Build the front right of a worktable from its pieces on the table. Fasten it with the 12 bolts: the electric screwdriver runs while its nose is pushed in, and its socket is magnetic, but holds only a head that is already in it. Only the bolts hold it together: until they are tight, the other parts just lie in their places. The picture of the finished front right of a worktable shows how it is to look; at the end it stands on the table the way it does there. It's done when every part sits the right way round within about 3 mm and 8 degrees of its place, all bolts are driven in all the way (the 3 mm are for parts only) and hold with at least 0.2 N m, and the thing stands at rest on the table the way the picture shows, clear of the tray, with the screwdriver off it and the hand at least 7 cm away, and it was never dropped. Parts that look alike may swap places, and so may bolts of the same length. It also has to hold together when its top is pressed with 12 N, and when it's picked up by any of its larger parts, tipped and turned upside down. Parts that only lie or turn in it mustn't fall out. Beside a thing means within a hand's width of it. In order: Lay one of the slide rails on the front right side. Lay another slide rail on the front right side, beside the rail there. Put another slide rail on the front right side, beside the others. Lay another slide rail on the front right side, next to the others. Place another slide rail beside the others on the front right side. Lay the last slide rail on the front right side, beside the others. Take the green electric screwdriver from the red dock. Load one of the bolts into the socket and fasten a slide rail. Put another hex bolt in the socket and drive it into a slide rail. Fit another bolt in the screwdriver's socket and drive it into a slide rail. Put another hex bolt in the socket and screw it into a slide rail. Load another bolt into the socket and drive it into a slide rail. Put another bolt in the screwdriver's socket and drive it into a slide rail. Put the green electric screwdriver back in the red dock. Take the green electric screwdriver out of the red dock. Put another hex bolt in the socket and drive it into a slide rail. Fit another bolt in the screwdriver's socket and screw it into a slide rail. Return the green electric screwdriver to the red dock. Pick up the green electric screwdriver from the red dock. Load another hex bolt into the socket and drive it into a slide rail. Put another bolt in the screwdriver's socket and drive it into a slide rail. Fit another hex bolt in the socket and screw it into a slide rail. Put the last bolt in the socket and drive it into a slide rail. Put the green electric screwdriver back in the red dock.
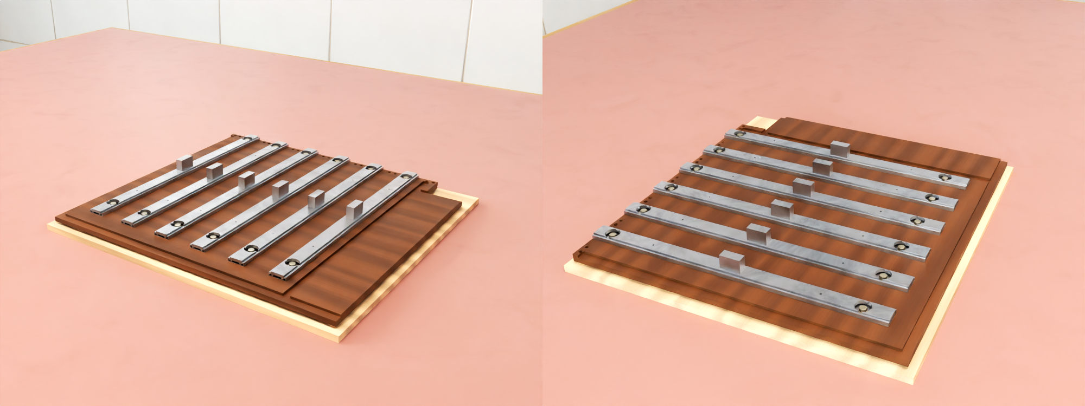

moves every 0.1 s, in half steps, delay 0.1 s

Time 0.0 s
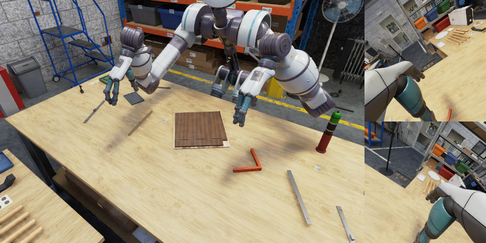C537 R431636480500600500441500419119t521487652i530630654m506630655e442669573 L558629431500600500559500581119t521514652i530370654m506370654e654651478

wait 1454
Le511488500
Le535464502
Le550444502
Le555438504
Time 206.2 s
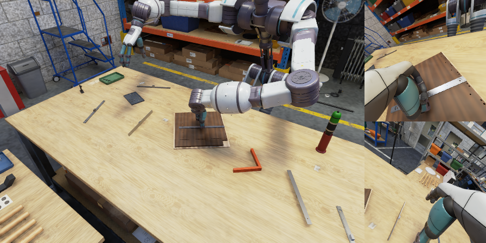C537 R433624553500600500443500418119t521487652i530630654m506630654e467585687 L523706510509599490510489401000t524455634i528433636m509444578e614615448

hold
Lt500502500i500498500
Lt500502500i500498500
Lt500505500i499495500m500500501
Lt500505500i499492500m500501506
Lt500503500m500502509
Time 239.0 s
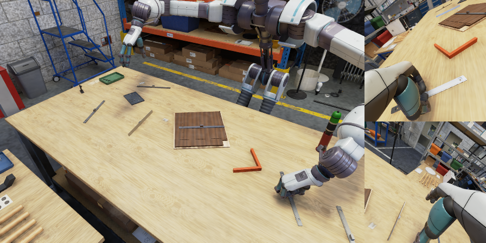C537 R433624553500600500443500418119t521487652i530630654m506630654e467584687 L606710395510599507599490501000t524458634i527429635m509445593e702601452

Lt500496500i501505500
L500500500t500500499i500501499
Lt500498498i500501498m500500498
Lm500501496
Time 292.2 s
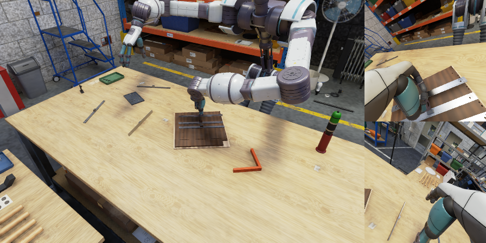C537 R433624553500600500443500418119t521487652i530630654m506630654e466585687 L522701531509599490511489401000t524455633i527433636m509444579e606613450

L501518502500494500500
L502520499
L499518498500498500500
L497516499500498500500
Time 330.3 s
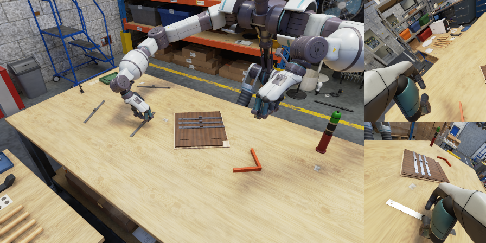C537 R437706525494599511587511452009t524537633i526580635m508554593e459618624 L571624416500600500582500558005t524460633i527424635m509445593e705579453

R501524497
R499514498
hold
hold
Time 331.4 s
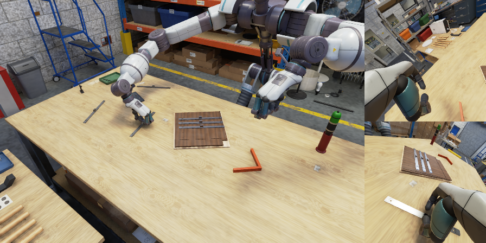C537 R437711525494599511587511452006t524539633i526577636m508554593e460621622 L571624416500600500582500558005t524460633i527424635m509445593e705579453

Rt500497500i500495500
Ri500495500
Ri500495500
Ri501495500
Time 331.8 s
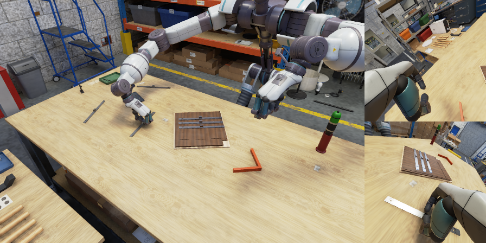C537 R437711525494599511587511452002t524540633i527571636m508554593e460621622 L571624416500600500582500558005t524460633i527424635m509445593e705579453

Rt500503500i500499499
Rt501506499i501497498m500500499
Rt501508498i501496497m500499496
Rt501508497i501494497
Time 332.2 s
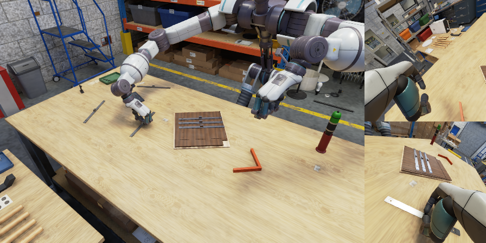C537 R437711525494599511587511452000t524541633i528567635m508554592e460621622 L571624416500600500582500558005t524460633i527424635m509445593e705579453

Rt500505498i500496498m500500496
Rm500500496
Rt501505498i501495498m500500496
Rt501506498i501494497m500500496
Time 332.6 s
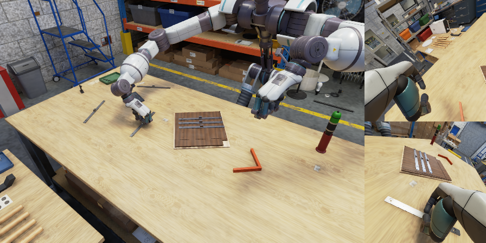C537 R437710525494599511587511452000t524543632i528567635m509554587e460621622 L571624416500600500582500558005t524460633i527424635m509445593e705579453

Rm500500496
Ri501494497m500500496
hold
Rm500501497
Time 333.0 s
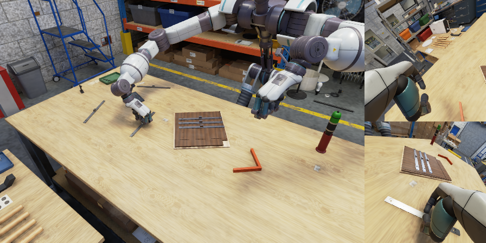C537 R437710525494599511587511452000t524543633i528566635m509554582e460621622 L571624416500600500582500558005t524460633i527424635m509445593e705579453

hold
Rm500502498
hold
hold
R500498500
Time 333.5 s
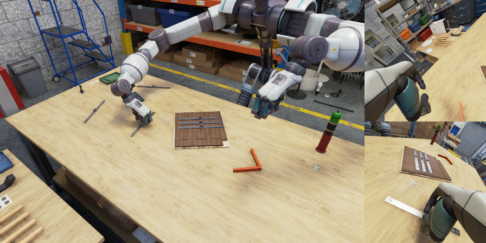C537 R437710525494599511587511452000t524543633i528566635m509556579e460621622 L571624416500600500582500558005t524460633i527424635m509445593e705579453

R500484500
R499466498t501507497i502493496
R501446497500502500500e491472512
R511434499500504500500
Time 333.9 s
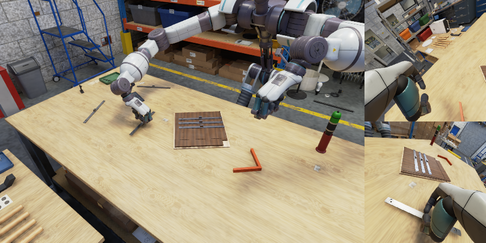C537 R437707524494599511587511452000t524544633i528566635m509556578e460620623 L571624416500600500582500558005t524460633i527424635m509445593e705579453

R532436491500510500500t500507498
R553448484500520500500i500493496
R573468475501528497500e497486531
R585486471499534498500
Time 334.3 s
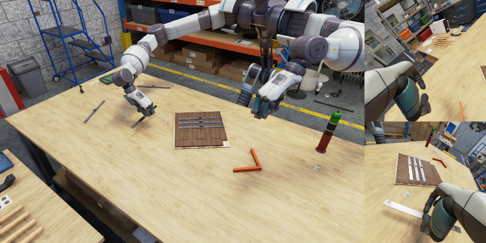C537 R443694523494599512583512445000t524544633i529566635m509556578e458614629 L571624416500600500582500558005t524460633i527424635m509445593e705579453

R592496467499536498500t502507497
R595500470499536498500e498498522
R595498470499536498500
R595496473497538499500
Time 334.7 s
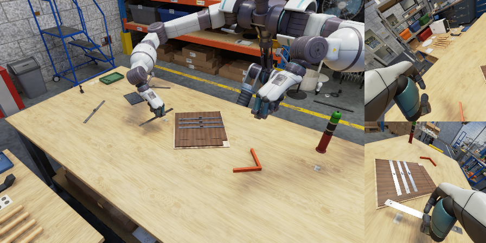C537 R462692516498599514566512426000t524544634i528566635m509556578e458613634 L571624416500600500582500558005t524460633i527424635m509445593e705579453

R597496473497538499500
R597498473497536499500e499496498
R597500469499536498500t501507496
R596500463499536498500
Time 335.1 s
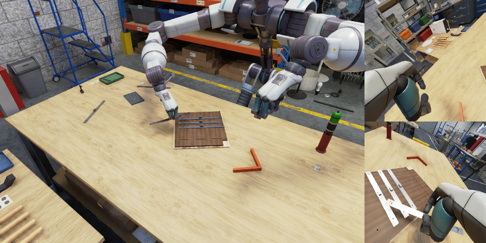C537 R483692511502599514544512411000t524544634i528566635m509556578e457612635 L571624416500600500582500558005t524460633i527424635m509445593e705579453

R600504465498536501500
R600504470498536501500
R596500472498536501500e510524460
R588500474498536501500
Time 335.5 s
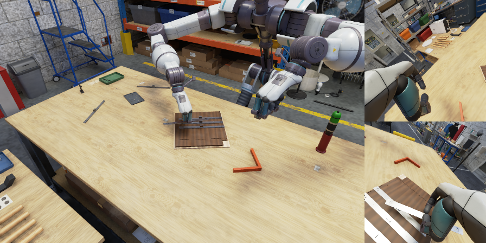C537 R504692503505599513518512402000t524543634i528566635m509556578e458615628 L571624416500600500582500558005t524460633i527424635m509445593e705579453

R576512476498530501500
R561528482500522500500
R533534489500512500500
R510532497e506518494
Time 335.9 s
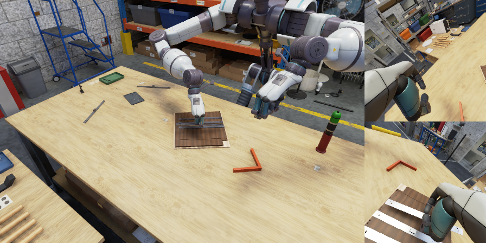C537 R521695498508599511496511401000t524543634i528566635m509556578e462623619 L571624416500600500582500558005t524460633i527424635m509445593e705578453

R501520502
hold
hold
hold
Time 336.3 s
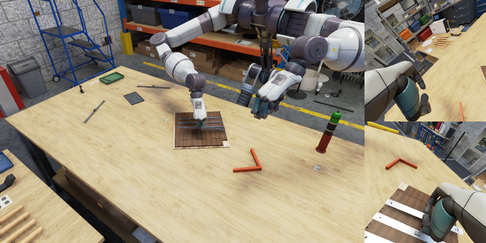C537 R522700498508599511494511401000t524543634i528566635m509556578e463626618 L571624416500600500582500558005t524460633i527424635m509445593e705579453

hold
hold
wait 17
Ri501494497
hold
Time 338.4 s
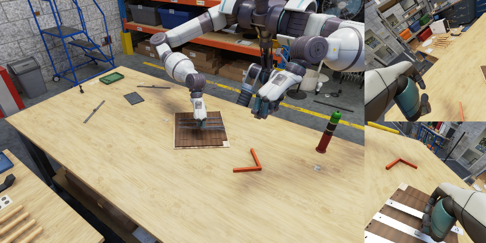C537 R522700498508599511495511401000t524543634i528566635m509556578e463626618 L571624416500600500582500558005t524460633i527424635m509445593e705579453

hold
hold
hold
hold
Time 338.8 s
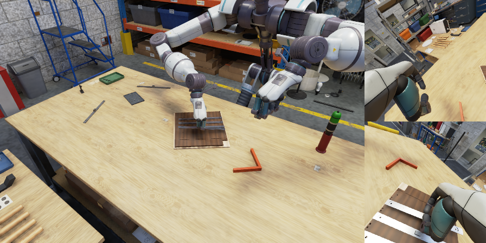C537 R522700498508599511495511401000t524544634i528566635m509556578e463626618 L571624416500600500582500558005t524460633i527424635m509445593e705579453

hold
hold
Rt502508496
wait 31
R500500500
R500508500
R503520501500496500500
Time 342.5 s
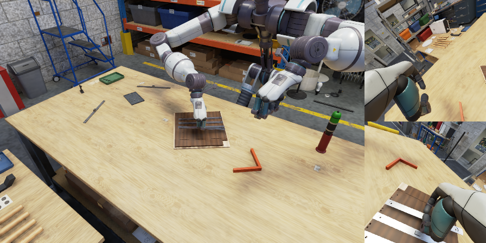C537 R522700498508599511495511401000t524544634i528566635m509556578e463626618 L571624416500600500582500558005t524460633i527424635m509445593e705579453

R504524503
R503522501
R501516497500498500500
R499512498
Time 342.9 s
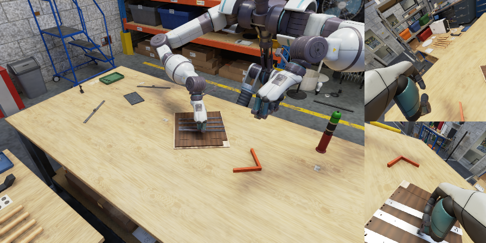C537 R523704498508599511496511401000t524544634i528566635m509556578e464628618 L571624416500600500582500558005t524460633i527424635m509445593e705579453

R499506498
hold
hold
hold
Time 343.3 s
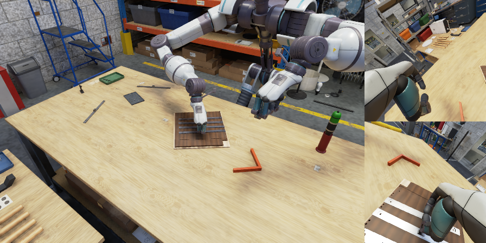C537 R523706498508599511497512401000t524544634i528566636m509556578e464629617 L571624416500600500582500558005t524460633i527424635m509445593e705579453

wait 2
R500500500t501506497i501495497
Rt500502499i500498499
Rt500499500i500501500
hold
Rt500498500
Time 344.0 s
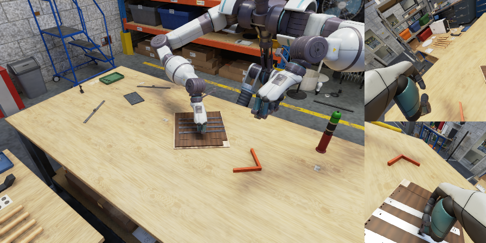C537 R523706498508599511497511401000t524543634i528566636m509556578e464629617 L571624416500600500582500558005t524460633i527424635m509445593e705579453

Rt500498500i499504500m500499503
Rt500495500i499509500m500499507
Ri499509500m500500507
Rt500498500m500500508
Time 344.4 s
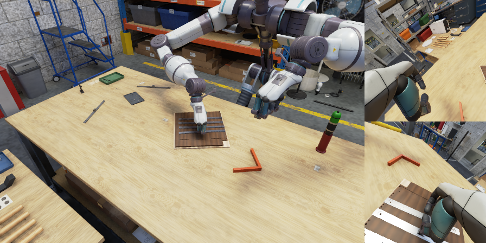C537 R523706498508599511497511401003t524540634i527572635m509555583e464629617 L571624416500600500582500558005t524460633i527424635m509445593e705579453

Rt500501499m500500507
Rm500499506
hold
Rm500500502
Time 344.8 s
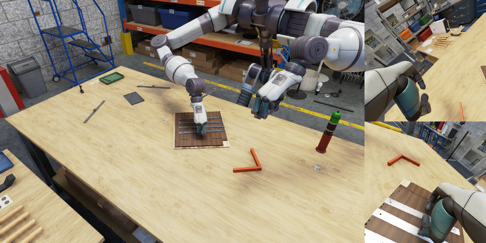C537 R523706498508599511497511401005t524540633i526576636m509554592e464629617 L571624416500600500582500558005t524460633i527424635m509445593e705579453

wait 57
R497502499
R497504499499498498500
hold
hold
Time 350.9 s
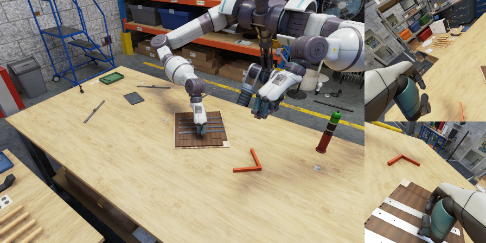C537 R522706498508599511498511401005t524540633i526576636m509554593e464629618 L571624416500600500582500558005t524460633i527424635m509445593e705579453

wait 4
Rt500503500i500496500
Rt500505500i500495500
Ri501495500
Rt500500501i501495500
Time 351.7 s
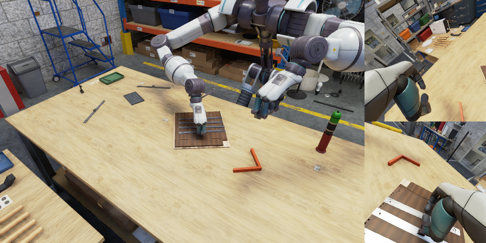C537 R522706498508599511498511401000t524543633i527573636m509554593e464629618 L571624416500600500582500558005t524460633i527424635m509445593e705579453

Rt500497500i501495500
Rt500497500i500495500
Rt500502499i500499499
Rt500506499i500498498m500500498
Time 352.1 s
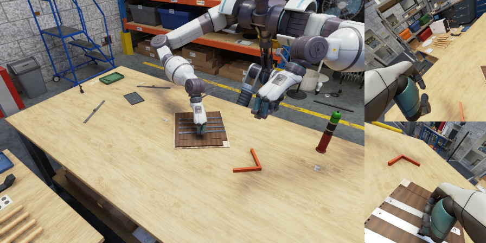C537 R522706498508599511498511401000t524541633i528567636m509554593e464629618 L571624416500600500582500558005t524460633i527424635m509445593e705579453

Rt501509498i501496497m500499496
Rt501508497i501495497
Ri501494497m500500496
Rm500500496
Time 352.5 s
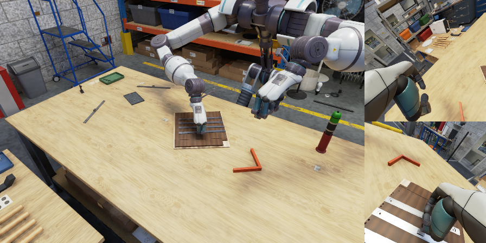C537 R522706498508599511498511401000t524545633i528567635m509554589e464629618 L571624416500600500582500558005t524460633i527424635m509445593e705579453

Rm500500496
Rm500500496
Rm500500496
Rm500500496
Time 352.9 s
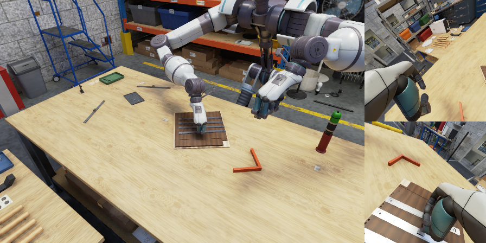C537 R522706498508599511498511401000t524545633i528567635m509554584e464629618 L571624416500600500582500558005t524460633i527424635m509445593e705579453

Rm500500496
R500496500m500501497
R501490502498502501500
R501486502498504501500t501507497m500502499
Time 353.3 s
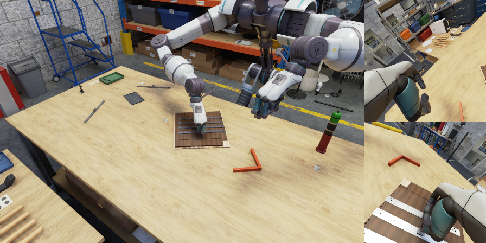C537 R522706498508599511498511401000t524545633i528567635m509555579e464629618 L571624416500600500582500558005t524460633i527424635m509445593e705579453

R500486500501506502500
R500490500
hold
hold
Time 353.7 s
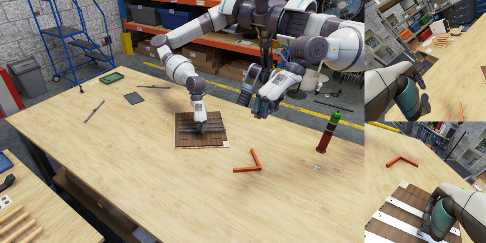C537 R523703498508599511495511401000t524545633i528567635m509556579e464628618 L571624416500600500582500558005t524460633i527424635m509445593e705579453

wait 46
Rt501507496
hold
hold
hold
hold
hold
hold
hold
hold
hold
hold
hold
hold
Ri501495498
hold
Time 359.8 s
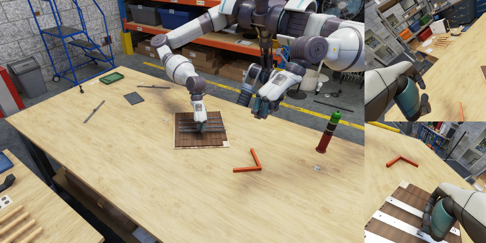C537 R523703498508599511495511401000t524545633i528567635m509556579e464628618 L571624416500600500582500558005t524460633i527424635m509445593e705579453

hold
Rt501508496i501493497
hold
R500504500500498500500e497494499
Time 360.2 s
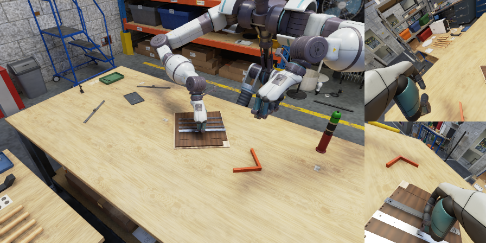C537 R523703498508599511495511401000t524546633i527567636m509556579e464628618 L571624416500600500582500558005t524460633i527424635m509445593e705579453

R501508502500496500500
R500510500500496500500t501507497
R498512501
hold
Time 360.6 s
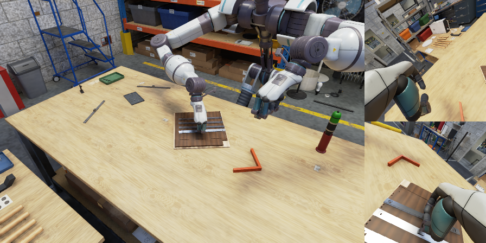C537 R523705498508599511497511401000t524546633i527567636m509556579e464628618 L571624416500600500582500558005t524460633i527424635m509445593e705579453

hold
R499502498t501508496
hold
hold
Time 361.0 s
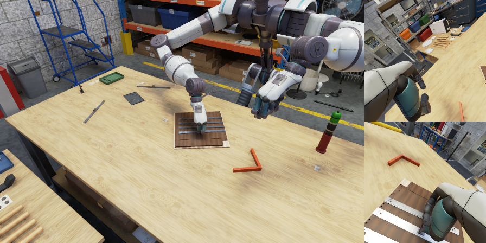C537 R522706498508599511497511401000t524545634i528566636m509556579e464628618 L571624416500600500582500558005t524460633i527424635m509445593e705579453

hold
R500502500t501506497i501495497
Rt500502499i500499499
Rt500499500i500501500
Rt500499500i500502500m500499501
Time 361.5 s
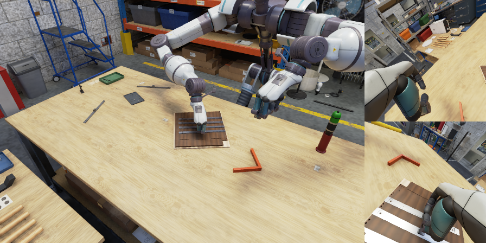C537 R522706498508599511497511401000t524545634i528566635m509556579e464628618 L571624416500600500582500558005t524460633i527424635m509445593e705579453

Rt500498500i499503500m500499502
Rt500497500i499504500
Rt500495500i499505500
Rt500495500i499507500m500499506
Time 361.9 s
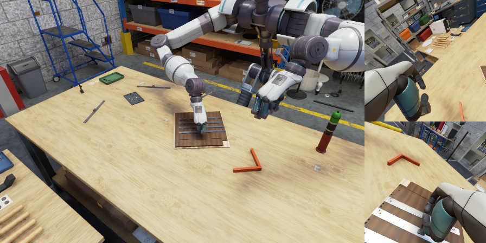C537 R522706498508599511497511401000t524542634i527570635m509555581e464629618 L571624416500600500582500558005t524460633i527424635m509445593e705579453

Rt500497500m500499508
Rt501500500m500499509
Rm500500506
Rm500500504
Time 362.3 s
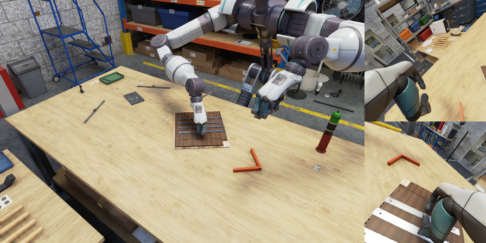C537 R522706498508599511497511401005t524539634i526576635m509554590e464629618 L571624416500600500582500558005t524460633i527424635m509445593e705579453

hold
hold
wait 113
R500486500
R500468500i500501500
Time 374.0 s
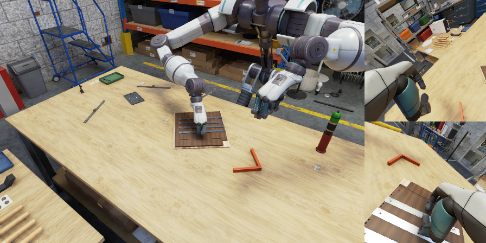C537 R522706498508599511497511401005t524540634i526576635m509554592e464628618 L571624416500600500582500558005t524460633i527424635m509445593e705579453

R494454510t500497500i500503500
R488448527
R474456551500502500500e481464556
R455474575500504500500
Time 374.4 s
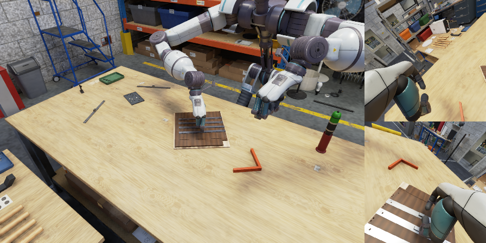C537 R521696502507599510497511401009t524537634i526579635m509554592e462624621 L571624416500600500582500558005t524460633i527424635m509445593e705579453

R445492590502504499500
R443500596501504497500e493470611
R442500594501504497500
R443498591502504499500
